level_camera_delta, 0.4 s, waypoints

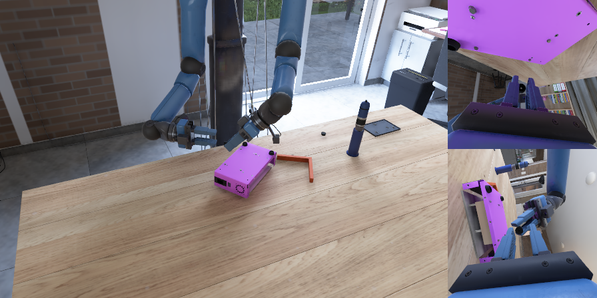R -36 641 1007, 98 0 -22, 0 -100 0, 32. L 25 653 977, -70 72 1, -23 -21 -95, 19. Base. Camera 1547, 0 56 83, 100 0 0

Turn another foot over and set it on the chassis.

R497500500 L499512461442504482482 B500500500
